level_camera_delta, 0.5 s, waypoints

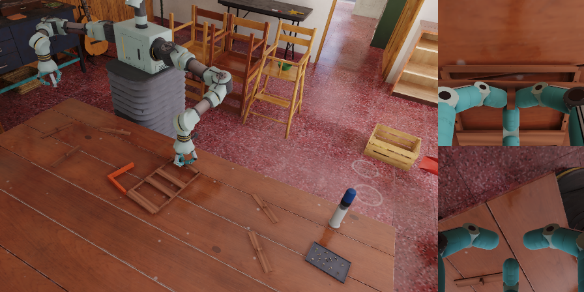R -867 857 1478, 0 100 0, 99 0 16, 30, tips 0 -23 133, 20 11 133, -20 11 132. L -92 963 1014, 0 100 0, 100 0 -9, 8, tips 0 12 133, 11 -6 133, -9 -6 133. Base. Camera 997, 5 64 77, 100 -8 0

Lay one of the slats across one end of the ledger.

R500500500500500500499t500500500i500500500m499500500 L501516499501497497492t500498499i498503498m501501500 B500500500
